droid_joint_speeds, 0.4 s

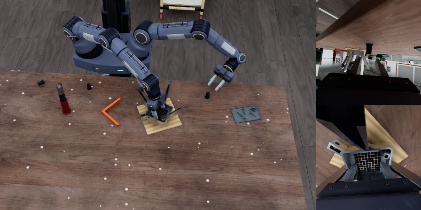R joints -53 83 -14 39 7 60 159, 481 313 45, 9 23 -97, -92 38 0, 72. L joints 69 48 -25 66 65 104 34, 296 606 62, 71 -60 -38, 64 77 0, 42. Torso joints 430. Base. Camera 1619 344 1661, -59 -2 -81, -6 100 2

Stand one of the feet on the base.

[-0.02, -0.08, 0.00, 0.06, 0.00, 0.02, 0.00, 0.34, -0.03, 0.01, 0.01, 0.04, 0.01, -0.05, -0.02, 0.62, 0.000, 0.000, 0.000, 0.000]
